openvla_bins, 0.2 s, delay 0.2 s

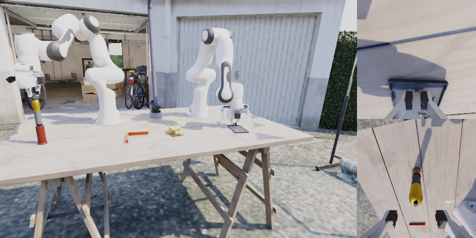R -729 -131 1039, -3 96 27, -18 -27 95, 60. L 395 31 1457, -1 98 21, 98 -3 18, 12. Camera 448, 2 -96 -28

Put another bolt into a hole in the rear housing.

128 128 128 128 128 128 191 128 130 128 128 128 128 38
